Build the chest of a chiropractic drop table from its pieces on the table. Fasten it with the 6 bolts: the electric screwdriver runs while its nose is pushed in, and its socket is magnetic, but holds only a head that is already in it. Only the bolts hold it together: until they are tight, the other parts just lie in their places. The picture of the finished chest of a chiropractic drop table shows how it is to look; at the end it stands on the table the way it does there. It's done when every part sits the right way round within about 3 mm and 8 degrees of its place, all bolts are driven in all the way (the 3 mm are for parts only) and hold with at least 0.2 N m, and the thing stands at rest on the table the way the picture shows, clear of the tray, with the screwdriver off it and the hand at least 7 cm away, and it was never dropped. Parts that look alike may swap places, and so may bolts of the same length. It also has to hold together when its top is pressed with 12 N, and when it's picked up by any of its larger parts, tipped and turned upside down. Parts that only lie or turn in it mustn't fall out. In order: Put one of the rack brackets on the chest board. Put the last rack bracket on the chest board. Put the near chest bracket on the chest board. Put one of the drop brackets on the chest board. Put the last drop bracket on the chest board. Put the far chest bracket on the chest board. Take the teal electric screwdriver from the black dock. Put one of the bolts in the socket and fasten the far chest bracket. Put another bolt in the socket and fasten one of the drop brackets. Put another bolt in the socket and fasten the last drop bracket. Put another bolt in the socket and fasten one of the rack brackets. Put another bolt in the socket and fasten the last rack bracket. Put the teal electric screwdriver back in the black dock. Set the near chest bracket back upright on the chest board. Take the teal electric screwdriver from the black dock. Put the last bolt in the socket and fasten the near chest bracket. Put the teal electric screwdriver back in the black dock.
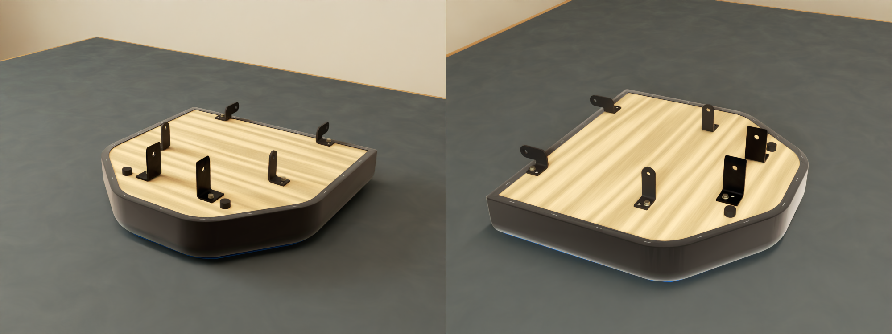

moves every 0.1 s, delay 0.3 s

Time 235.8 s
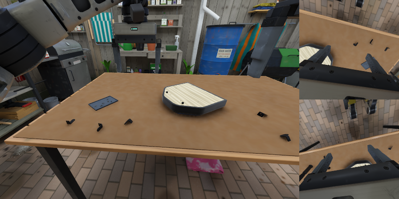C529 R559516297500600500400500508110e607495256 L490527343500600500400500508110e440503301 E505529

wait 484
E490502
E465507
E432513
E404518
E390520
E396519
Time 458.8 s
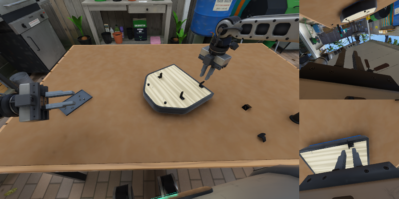C550 R566592361498600501555502417020e600519300 L438571311597505523483450585023e371542232 E489550

R519500491500504500500 L512499507500503500500 B488500465
R520500490500504500500 L514499508500504500500 B486501457
R519500490500504500500 L513500508500504501500 B483501449
R517500490500503500500 L512500507500504501500 B481501442
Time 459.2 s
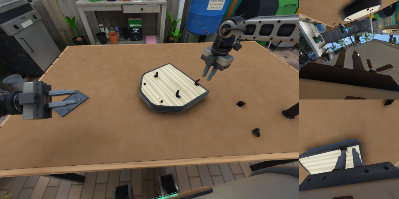C550 R570592359498600501553501415020e606519294 L441571313598505519486450585023e372544238 E489550

R517500491500503500500 L512499505500503500500 B479501436
R515500492500503500500 L511500505500503500500 B478501431
R513500492500503500500 L509500505500502500500 B476502426
R511500493500503500500 L508500504500502500500 B475502423
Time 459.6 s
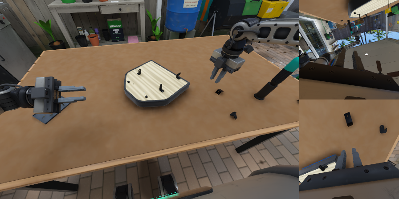C550 R578592355498600501548502412020e611520287 L446571316599506513491450586023e375546245 E489550

R508499494 L506500503500502500500 B474502421
R506499496500501500500 L505500503 B474502420
R505500498 L503500502 B474502419
R502500499 L502500500 B474502420
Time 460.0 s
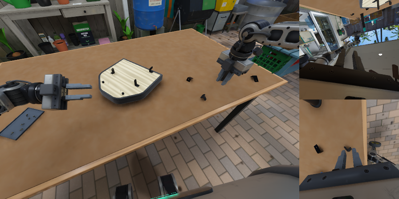C550 R583592352498600501544502410020e615521282 L450571318599506510494450586023e377547249 E489550

R500500500 L500500500 B474502422
R497500501 L498500499 B475502426
R494500503500499500500 L495500498500499500500 B477501430
R492500505 L493500497500498500500 B479501435
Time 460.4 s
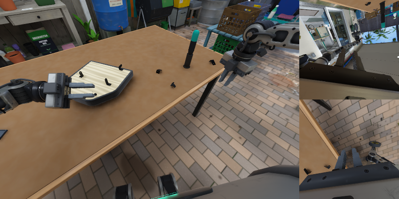C550 R585592351498600501543502410020e616521281 L451571319599506509495450586023e377547250 E489550

R490500506500498500500 L493500496500498500500 B481501441
R488500507500497500500 L491500496500498500500 B483501448
R486500508500497500500 L489500495500497500500 B486501455
R484500509500497499500 L488500494500497500500 B488501464
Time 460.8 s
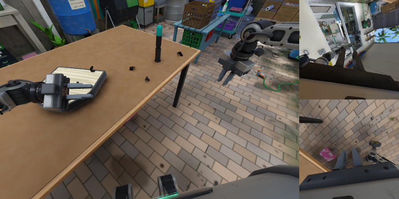C550 R582592353498600501544502410020e613521285 L449571318599506511493450586023e375547247 E489550

R483500509500497499500 L488500493500497500500 B491500472
R482500510500496500500 L487500493500496500500 B494500481
R481500510500496500500 L488501493500496500500 B497500491
R480500510500496500500 L487501492500496500500 B500500495
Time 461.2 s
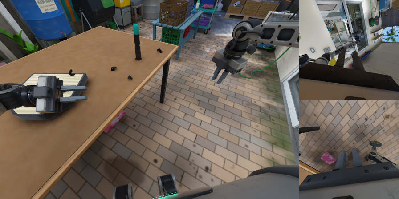C550 R577592356498600501548502412020e608520292 L445571316599506514490450586023e373546241 E489550

R486500507 L491500494 B503500491
R499500501 L499500500 B505500482
R510501495500502500500 L507500505500502500500 B507499472
R517500492500503500500e510498490 L511500507500503500500 B509499463
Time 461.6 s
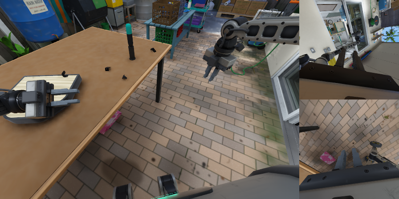C550 R568592360498600501554502416020e603520298 L440571312598506521485450585023e371543235 E489550

R519500491500504500500 L513500508500504500500 B511500455
R517500491500504500500 L512500508500504500500e504502516 B512500448
R516500490499503500500 L511500507500504500500 B514499441
R516501491499503500500 L511500506500503500500 B516499435
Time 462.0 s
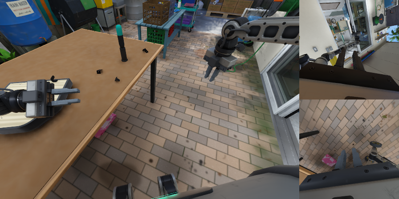C550 R572592359499600501552502414020e605519296 L442571313598506519487450586023e372544237 E489550

R515501492500503500500 L510500506500503500500 B517499430
R512500493500503500500 L508500505500502500500 B518499426
R510500493500502500500 L508500503500502500500 B519498422
R508500494500502500500 L506500503 B520498420
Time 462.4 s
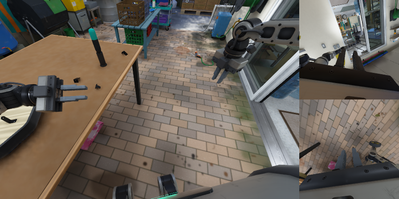C550 R579592355498600501547501412020e609520291 L447570316599506513492450586023e374545243 E489550

R506500496 L505500503500501500500 B520499419
R503500498 B519499420
B519499421
R499500501 L499499499 B519498423
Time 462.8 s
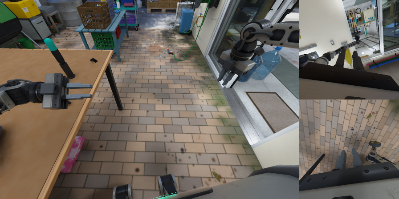C550 R584592351498600501543502410020e615521284 L450570318599506510494450586023e376547252 E489550

R497500502 L498500499 B518499426
R495500503500499500500 L497500498500499500500 B517499431
R493500504500498500500 L494500497500498500500 B516499437
R491500506500498500500 L492500496500497500500 B514499443
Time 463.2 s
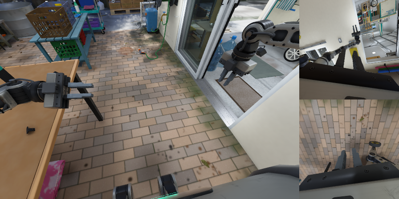C550 R584592351498600501543502410020e613521286 L450570318599506509495450586023e376547247 E489550

R489500507500498500500 L492500495500497500500 B512499449
R487499508500497500500 L491500494500497500500 B510500457
R485500509500497500500 L490500494500497500500 B509500465
R483500509500497500500 L488500493500497500500 B507500474
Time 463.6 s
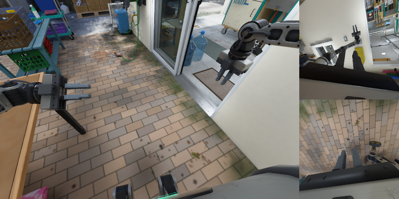C550 R580592354498600501546502411020e612520288 L448570317599506512492450586023e374546246 E489550

R482500509500496500500 L488500492500497500500 B504500483
R481499510500496500500 L487500492500496500500
R480499510500496500500 L487500491500495500500 B501500501
R480500510500496500500 L487500491500496500500 B504500508
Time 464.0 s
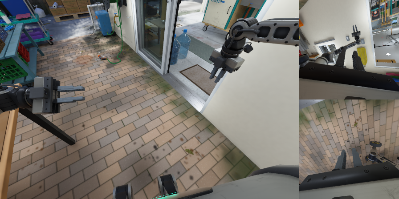C550 R574592357498600501550502413020e606519295 L443570314598506517488450586023e372544238 E489550

R482500509500496500500 L488500493500497500500 B508500515
R483500508500496500500 L489500493500497500500 B512500523
R484500507500497500500 L490500493500497500500 B515500529
R485500507500497500500 L491500493500497500500 B518501535
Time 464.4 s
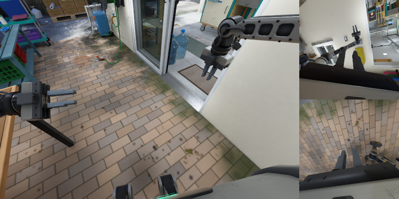C550 R565592362498600500555502417020e598519302 L437570311597506523483450585023e370542231 E489550

R485500506500497500500 L491500493500497500500 B521501542
R485500506501497500500e488496508 L491500493500497500500 B524501548
R486500506501497500500 L492501494500497500500 B527501553
R487500505500498500500 L493501494500497500500 B529502558
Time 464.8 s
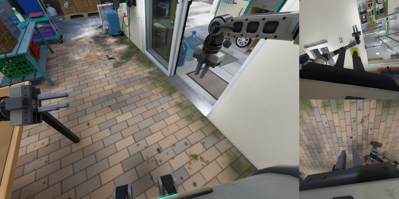C550 R558592365498600500560501420020e592519308 L433570307596506528479450584023e369540225 E489550

R487501504500498500500 L493500494500498499500 B531502564
R488500504500497499500 L493500494500498499500 B534502568
R490500504 L494500495500498500500 B536502572
R491500504500498500500 L495500496 B537503575
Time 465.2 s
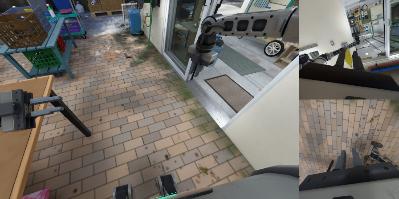C550 R552592367498600500563502422020e587519312 L430571305595506532475450583023e369538220 E489550

R492500503 L496500496500499500500 B538503578
R492499502500498500500 L496500496500498500500 B540503580
R494500502 L497500497 B541503582
R496500502 L498500498 B541503583
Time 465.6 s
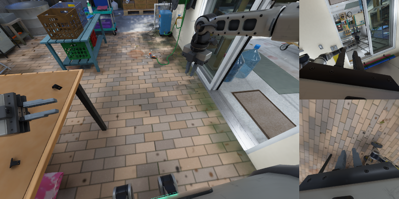C550 R548592369498600500565501424020e582519314 L428571302594506534473450582023e369536217 E489550

R496500501 L498501498 B541503583
R497500500501499500500 L498500498500499500500 B542503583
B542503583
L500500500 B541503582
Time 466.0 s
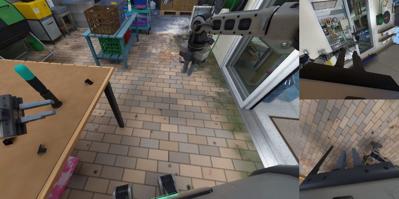C550 R546592370498600500566501425020e580519315 L426571301593506536472450582023e369535215 E489550

R501499500 B539503580
R503499499500501500500 L501500501500501500500 B538503578
R504499498 L502500502 B537503575
R506500498500501500500 L503500503500501500500 B536502571
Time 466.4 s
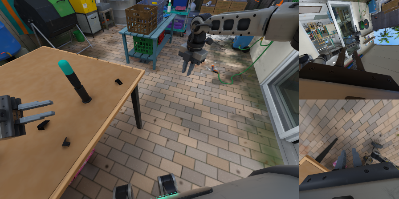C550 R545592370498600500567501426020e581519315 L426571301593506537471450582023e369535215 E489550

R507500498500502500500 L504500504500502500500 B534502567
R509500497 L505500504 B531502563
R509500496500502500500 L505500504500502500500 B528502558
R509499496500502500500 L505499504500502500500 B526501553
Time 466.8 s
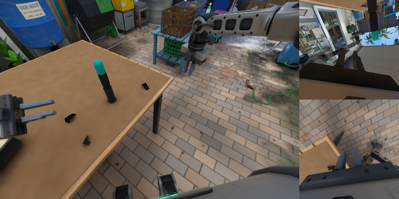C550 R547592369498600500566501425020e583519313 L427571302593506535472450582023e369536217 E489550

R511500496501502500500 L506499506500502500500 B524501547
R513500496500503500500 L507500507500503500500 B521501541
R514500495500503500500 L508500506501503500500 B517500535
R514500494500503500500 L508500506500503500500 B514500528
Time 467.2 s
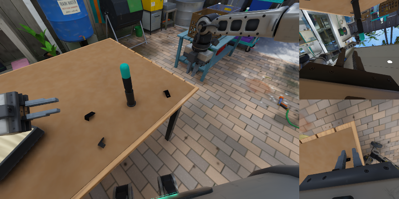C550 R551592367498600500563501423020e588519310 L429571304594506532475450583023e369538221 E489550

R514500493500503500500 L509500506500503500500 B511500521
R514500494500503500500 L508500507500503500500 B507500515
R515500494500503500500 L509500507500503500500 B503500508
R515499493500503500500 L509499506500502500500
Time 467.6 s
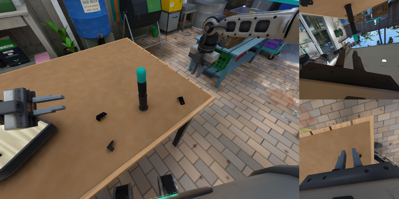C550 R557592365498600500560501420020e594519306 L433571307596506528479450584023e370540226 E489550

R513500494500502500500 L508500506500502500500
R509500496500502500500 L505500504500502500500
R504500498 L503500502
R502500499
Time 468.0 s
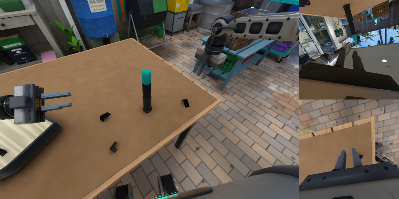C550 R563592362499600500556501417020e599519301 L436571310597506524482450585023e371542231 E489550

L501500500
hold
hold
hold
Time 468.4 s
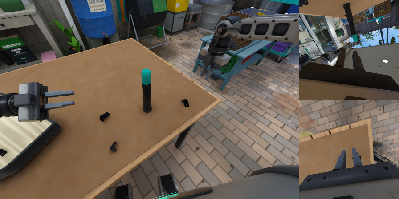C550 R566592362499600501555501417020e600519300 L438571311597506523483450585023e371543232 E489550

hold
R500500500
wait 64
E506500
E524500
E547500
E560500
E552500
hold
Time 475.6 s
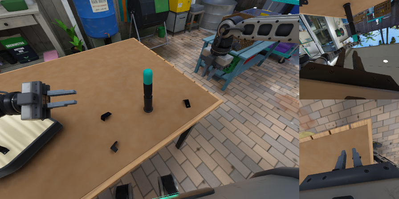C550 R572592358499600501551501414020e604519295 L442571314598506518488450586023e371543239 E492550

hold
hold
hold
hold
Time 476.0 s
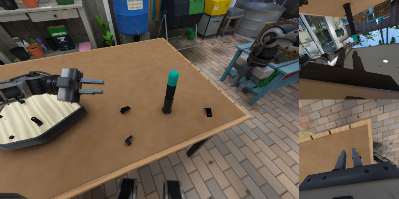C550 R597592340499600501532501405020e614519272 L460571323600506497505450586023e375543264 E503550

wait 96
R499500499500498500504
R496500498500495500500
R491501497500489500508
R486502495500481500500
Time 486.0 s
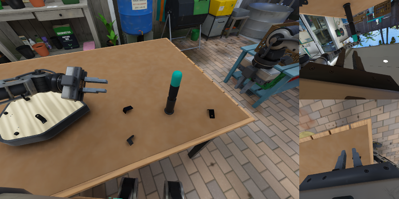C550 R597592339499600501532501405020e615519271 L461571324600506496506450586023e376543265 E504550

R481504492500473500507
R477506490500468499500
R475509489500466499500
R475510488500464500500
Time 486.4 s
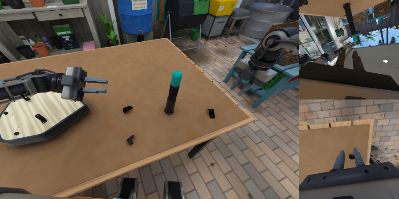C550 R592593337499600501557501418035e615519271 L461571324600506496506450586023e376543265 E504550

R476511489500465500500e497501504
R477514491500467500500
R479517493500472500504
R484519495500479500500
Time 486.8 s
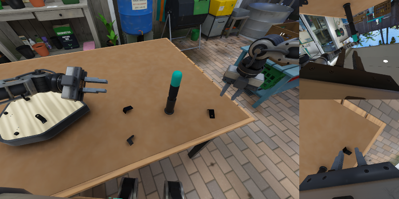C550 R581597332500600500591501458035e614520272 L461570324600506496506450586023e376543265 E504550

R490517496500486500497
R496513498500493500500
R499509499
R500504500
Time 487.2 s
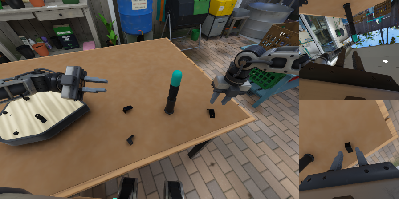C550 R574604330500600500600500490035e612522275 L461570324600506496506450586023e376543265 E504550

R500501500500500500500
hold
hold
hold
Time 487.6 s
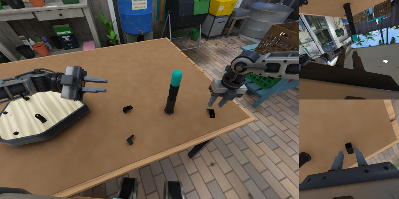C550 R573607330500600500600500493035e612523276 L461570324600506496506450586023e376543265 E504550

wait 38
R500503500500499500500
R500507501501498500500
R499512501501497500500
R499517502502497500500
R499518501502498500500
R500516499
